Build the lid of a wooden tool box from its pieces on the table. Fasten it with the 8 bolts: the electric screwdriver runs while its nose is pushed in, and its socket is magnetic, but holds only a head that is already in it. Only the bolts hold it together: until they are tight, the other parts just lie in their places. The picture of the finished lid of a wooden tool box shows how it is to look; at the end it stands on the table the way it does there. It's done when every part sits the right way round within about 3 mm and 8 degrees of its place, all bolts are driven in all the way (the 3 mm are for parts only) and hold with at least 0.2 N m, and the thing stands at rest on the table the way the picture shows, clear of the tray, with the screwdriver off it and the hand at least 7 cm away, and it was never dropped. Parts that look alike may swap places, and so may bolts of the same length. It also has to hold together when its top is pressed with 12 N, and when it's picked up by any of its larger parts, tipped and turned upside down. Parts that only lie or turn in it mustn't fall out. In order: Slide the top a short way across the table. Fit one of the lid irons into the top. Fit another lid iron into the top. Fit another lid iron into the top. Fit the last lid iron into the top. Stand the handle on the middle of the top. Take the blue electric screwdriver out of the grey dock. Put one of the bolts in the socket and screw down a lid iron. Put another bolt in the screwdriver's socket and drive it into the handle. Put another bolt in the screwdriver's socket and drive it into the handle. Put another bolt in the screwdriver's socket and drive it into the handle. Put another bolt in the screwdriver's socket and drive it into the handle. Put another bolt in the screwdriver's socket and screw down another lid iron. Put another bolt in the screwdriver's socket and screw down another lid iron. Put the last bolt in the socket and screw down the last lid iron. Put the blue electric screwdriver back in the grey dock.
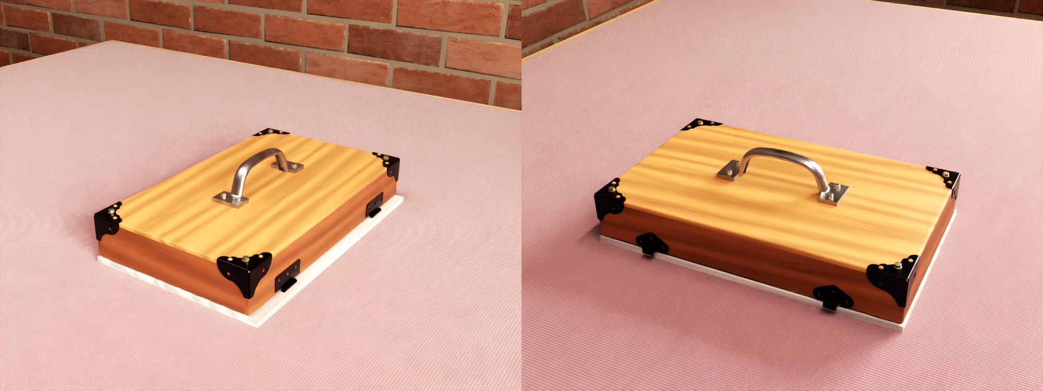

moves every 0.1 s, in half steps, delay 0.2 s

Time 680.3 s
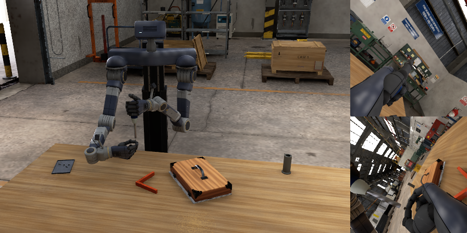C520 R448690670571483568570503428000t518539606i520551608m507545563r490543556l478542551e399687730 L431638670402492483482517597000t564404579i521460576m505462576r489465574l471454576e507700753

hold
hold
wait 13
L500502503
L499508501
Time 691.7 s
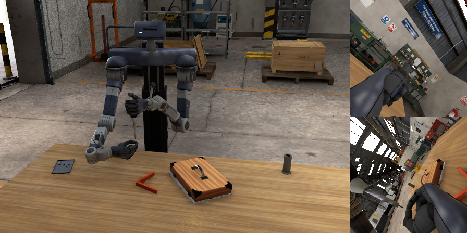C520 R448690670571483568570503428000t517540606i519550607m507545562r490543556l478542551e399687730 L431637669402492483482517597000t564404579i521460576m505462575r489465574l471454576e506700752

hold
hold
hold
hold
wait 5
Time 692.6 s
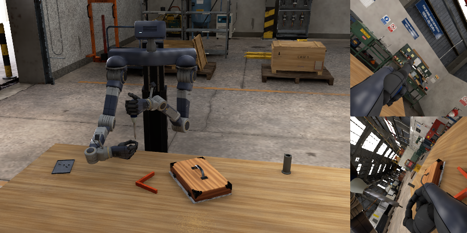C520 R448690670571483568570503428000t517540606i519550607m507545562r490543556l478542551e399687730 L431637669402492483482517597000t564404579i521460576m505462575r489465574l471454576e506700752

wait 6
L500496503
L500484503
L500468503
L502462504
L503468503
L503478503
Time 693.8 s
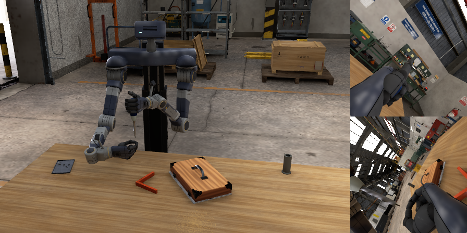C520 R448690670571483568570503428000t517540606i519550607m507545562r490543556l478542551e399687730 L430632669402492483482518597000t564404579i521460576m505462575r489465574l471454576e505699749

hold
hold
hold
hold
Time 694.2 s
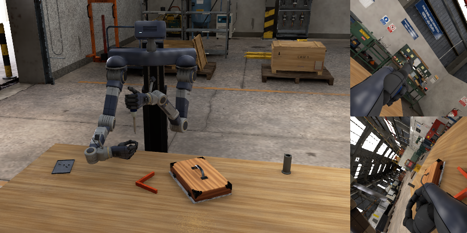C520 R448690670571483568570503428000t517540606i519550607m507545562r490543556l478542551e399687730 L431629669402492483482517597000t564404579i521460576m505462575r489465574l471454576e504698747

hold
hold
hold
hold
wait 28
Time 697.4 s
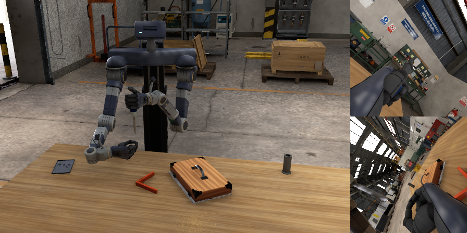C520 R448690670571483568570503428000t517540606i519550607m507545562r490543556l478542551e399687730 L431629669402492483482517597000t564404579i521460576m505462575r489465574l471454576e504698748

hold
hold
hold
hold
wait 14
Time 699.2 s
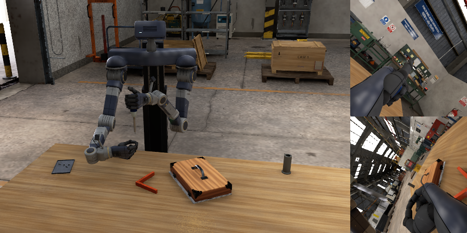C520 R448690670571483568570503428000t517540606i519550607m507545562r490543556l478542551e399687730 L431629669402492483482517597000t564404579i521460576m505462575r489465574l471454576e504698748

hold
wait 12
R503498503501498501500 L503490503
R507496501502498504500 L507478501
R511494499505498507500 L525482496499504499500
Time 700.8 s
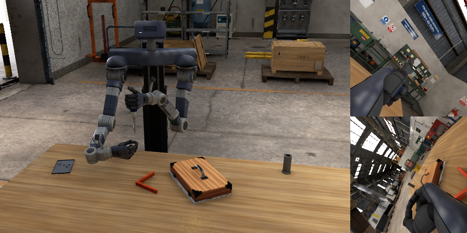C520 R448690670571483568570503428000t517540606i519550607m507545562r490543556l478542551e399687730 L431629669402492483482517597000t564404579i521460576m505462575r489465574l471454576e503698747

R511494499505498507500 L549504493500508497500
R513496501503498508500 L572522489501510499500
R516494501506496511500 L586530485501514499500
R517492499506496511500 L593532483500516500500
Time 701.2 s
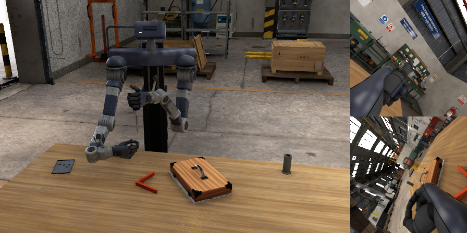C520 R450690670570484569571509430000t517540606i519550607m507545562r490543556l478542551e399686729 L440629668401493487486517598000t564404579i521460576m505462575r489465574l471454576e508698746

R515492498506496511500 L594532482500516500500
R515494498508496512500 L593532483500516500500
R518494498506496514500 L594532485501516499500
R517494499505496512500 L594530485501516499500
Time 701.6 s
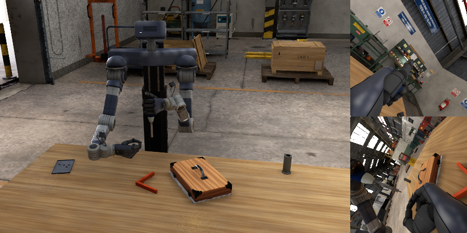C520 R453689669570486570572518433000t517540606i519550607m507545562r490543556l478542551e399685728 L458636664400492497496517599000t564404579i521460576m505462575r489465574l471454576e516699748

R517492499505496512500e494488489 L591530485500516500500
R515492498506498511500 L588532485500516500500t498499500
R513494498506498511500 L591532485501516499500t495498499
R513496501505496510500 L588530485501516499500t494497499
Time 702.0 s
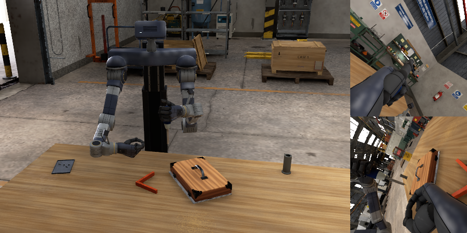C520 R457688668569490572572528436000t517540606i519550607m507545562r490543556l478542551e399683726 L478644661401492509507516598000t564404579i521460576m505462575r489465574l471454576e521698745

R511494499503496508500 L584528484501514499500t495498499
R508494500503498508500 L577526486501514499500t496498499m500498493
R510496501503498508500 L569522489500512500500t497499500i501500494
R509496502503498505500 L559518491499510499500
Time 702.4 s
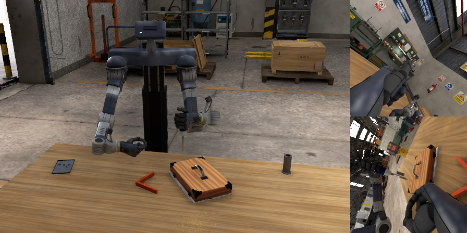C520 R459687667568492573571535439000t517540606i519550607m507545562r490543556l478542551e399682724 L497651657402491519518515597000t558402578i521460576m505462575r489465574l471454576e528693738

R507496501503498505500 L548516494500508497500
R504496501 L532514497500506497500m500498493
R504496501502500504500 L517516499
R501496501 L506512500
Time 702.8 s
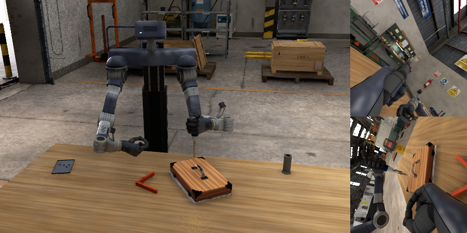C520 R461687667567493574570540441000t517540606i519550607m507545562r490543556l478542551e400681722 L510655656404491526525514596000t557401578i522461576m505463575r489465574l471454576e533689733

L500504503
hold
hold
hold
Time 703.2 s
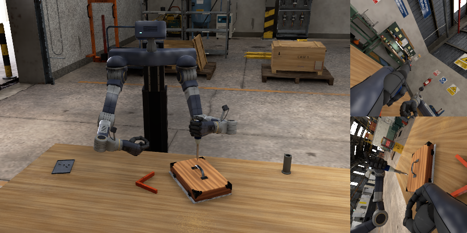C520 R462686667567494574569542441000t517540606i519550607m507545562r490543556l478542551e400680722 L512658655404491527526514596000t556401578i522461575m505463575r489465574l471454576e533689733

hold
hold
hold
hold
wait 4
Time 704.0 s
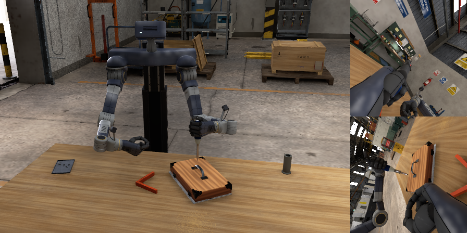C520 R462686667567494574569541441000t517540606i519550607m507545562r490543556l478542551e400680722 L512658655404491527526514596000t556401578i522461575m505463575r489465574l471454576e533689733

hold
hold
hold
hold
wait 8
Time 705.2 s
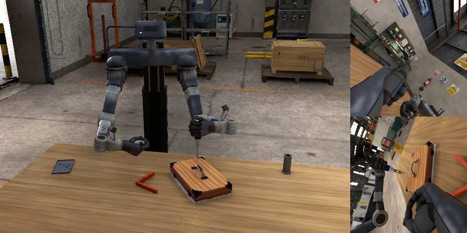C520 R462686667567494574569541441000t517540606i519550607m507545562r490543556l478542551e400680722 L512658655404491527526514596000t556401578i522461575m505463575r489465574l471454576e533689733

hold
hold
hold
hold
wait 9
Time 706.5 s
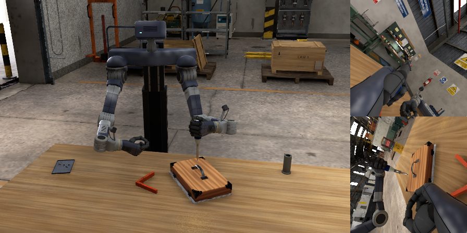C520 R462686667567494574569541441000t517540606i519550607m507545562r490543556l478542551e400680722 L512658655404491527526514596000t556401578i522461575m505463575r489465574l471454576e533689733

hold
hold
hold
hold
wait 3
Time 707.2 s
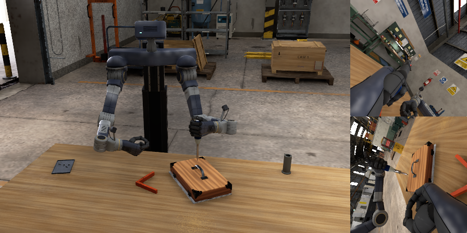C520 R462686667567494574569541441000t517540606i519550607m507545562r490543556l478542551e400680722 L512658655404491527526514596000t556401578i522461575m505463575r489465574l471454576e533689733

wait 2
L499498501
L496504499
L491512498
L490520499
L494524500
L499524501
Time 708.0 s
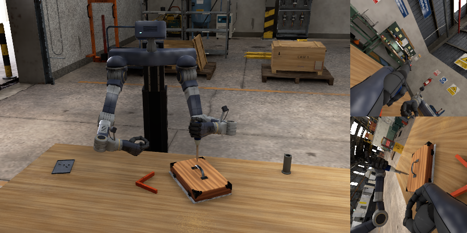C520 R462686667567494574569541441000t517540606i519550607m507545562r490543556l478542551e400680722 L511660654404491527526514596000t556401578i522461575m505463575r489465574l471454576e533689733

L500520503
L500512503
hold
hold
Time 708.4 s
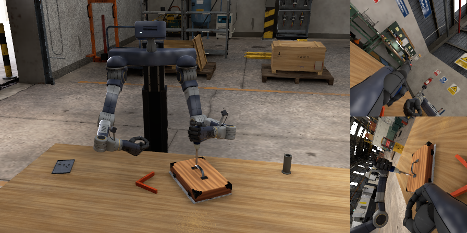C520 R462686667567494574569541441000t517540606i519550607m507545562r490543556l478542551e400680722 L511665654404491527526514596000t556401578i522461575m505463575r489465574l471454576e532690734

L497496503
hold
hold
hold
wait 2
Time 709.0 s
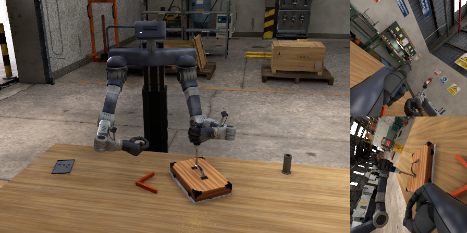C520 R462686667567494574569541441000t517540606i519550607m507545562r490543556l478542551e400680722 L510665654404491527526514596000t556401578i522461575m505463575r489465574l471454576e532690734

hold
hold
hold
hold
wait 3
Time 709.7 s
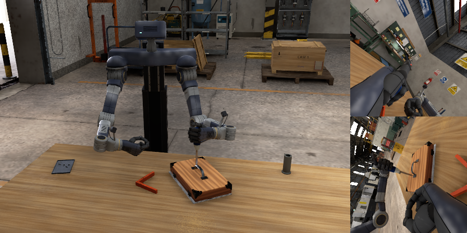C520 R462686667567494574569541441000t517540606i519550607m507545562r490543556l478542551e400680722 L510665654404491527526514596000t556401578i522461575m505463575r489465574l471454576e532690734

hold
hold
hold
hold
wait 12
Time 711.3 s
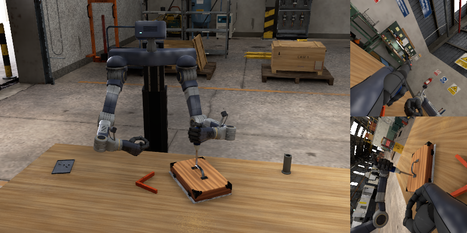C520 R462686667567494574569541441000t517540606i519550607m507545562r490543556l478542551e400680722 L510665654404491527526514596000t556401578i522461575m505463575r489465574l471454576e532690734

hold
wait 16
L497502503
L499504504
L499504504
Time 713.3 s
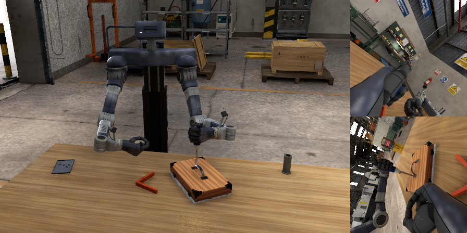C520 R462686667567494574569541441000t517540606i519550607m507545562r490543556l478542551e400680722 L510666654404491527526514596000t556401578i522461575m505463575r489465574l471454576e532690734

hold
L499502501
L499502501
L497502503
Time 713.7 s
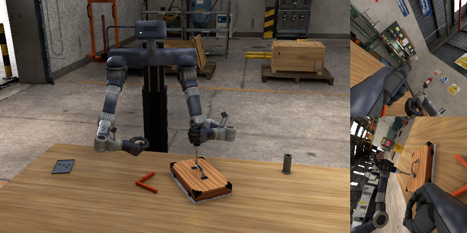C520 R462686667567494574569541441000t517540606i519550607m507545562r490543556l478542551e400680722 L510667654404491527526514596000t556401578i522461575m505463575r489465574l471454576e532690734

hold
L500500503
L500500503
hold
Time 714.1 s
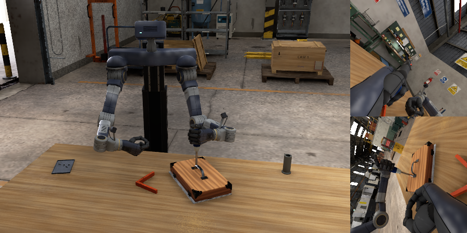C520 R462686667567494574569541441000t517540606i519550607m507545562r490543556l478542551e400680722 L510668654404491527526514596000t556401578i522461575m505463575r489465574l471454576e532690734

hold
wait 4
L499500501
L499504501
hold
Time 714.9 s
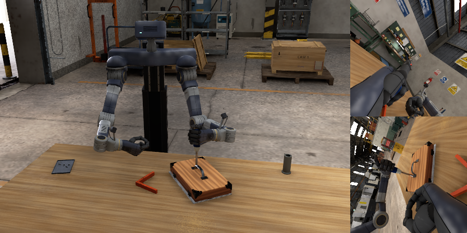C520 R462686667567494574569541441000t517540606i519550607m507545562r490543556l478542551e400680722 L510668654404491527526514596000t556401578i522461575m505463575r489465574l471454576e532690734

L497502503
L497504503t503501500
L499506501t505502501
Lt507503501
hold
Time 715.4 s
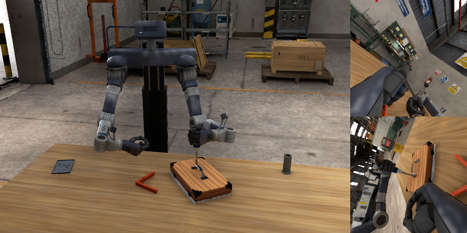C520 R461686667567494574569541441000t517540606i519550607m507545562r490543556l478542551e400680722 L510669655404492527526515596000t559402579i522461575m505463575r489465574l471454576e532690734

L500504503
L500506503
hold
hold
